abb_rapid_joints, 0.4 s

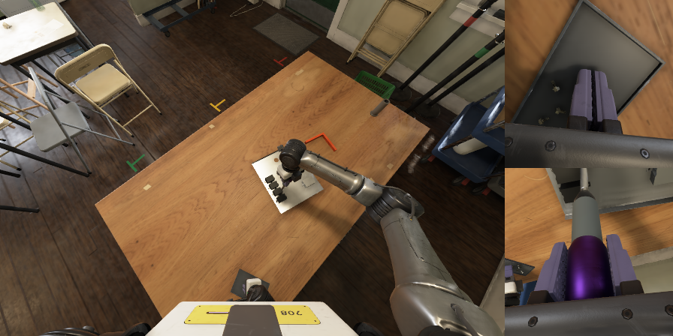R joints 44 31 -68 99 59 -103 32, 429 -156 202, -23 -11 -97, 48 -88 -1, 36. L joints -42 -3 -44 97 -44 -83 140, -3 20 20, 0 31 -95, 100 2 0, 2. Torso joints 519. Base. Head 0 69. Camera 216 0 882, 36 0 -93, 0 -100 0
T_ROB_R: MoveAbsJ [44.2,31.4,-68.0,99.1,59.2,-102.9,32.0], vmax, fine, tool0;
T_ROB_R: g_MoveTo 36.0;
T_ROB_L: MoveAbsJ [-42.2,-3.4,-43.6,97.2,-44.3,-82.6,140.5], vmax, fine, tool0;
T_ROB_L: g_MoveTo 1.7;
Set_torso [519.3];
Set_base [0.0,0.0,0.0];
Set_head [0.1,68.8];

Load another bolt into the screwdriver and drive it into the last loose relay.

T_ROB_R: MoveAbsJ [45.0,31.7,-68.5,99.6,60.2,-102.9,32.5], vmax, fine, tool0;
T_ROB_R: g_MoveTo 0.1;
T_ROB_L: MoveAbsJ [-42.0,-3.5,-43.5,96.9,-44.3,-82.6,140.5], vmax, fine, tool0;
T_ROB_L: g_MoveTo 0.3;
